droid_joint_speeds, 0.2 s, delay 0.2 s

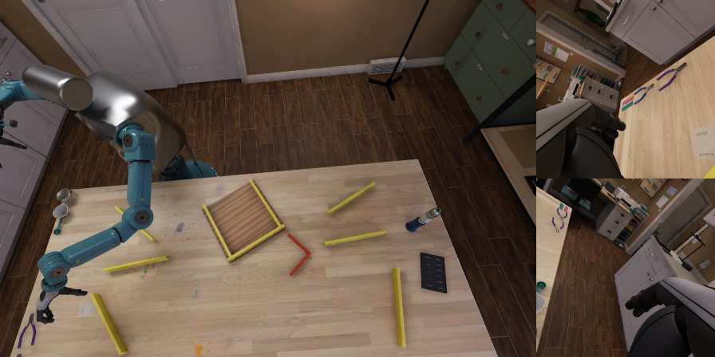R joints 92 65 -52 132 71 -91 54, 470 -248 297, 9 2 -100, 99 12 9, 96, tips 15 -12 123, 21 106 124, 4 106 125. L joints 68 37 -20 73 34 -77 -13, 687 433 199, 14 27 -95, -98 19 -9, 96, tips 16 12 123, 21 -106 124, 4 -106 126. Torso joints 228. Base. Camera 202 1050 1157, -33 -32 -89, -61 79 -6

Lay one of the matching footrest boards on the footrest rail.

[-0.25, -0.13, 0.51, 0.12, -0.01, -0.30, -0.02, 0.00, 0.000, 0.000, 0.000, 0.000, 0.000, 0.000, 0.000, 0.000, 0.000, -0.01, 0.03, 0.09, 0.18, 0.00, -0.10, 0.03, 0.00, 0.000, 0.000, 0.000, 0.000, 0.000, 0.000, 0.000, 0.000, 0.000, -0.079, 0.000, 0.000, 0.00]
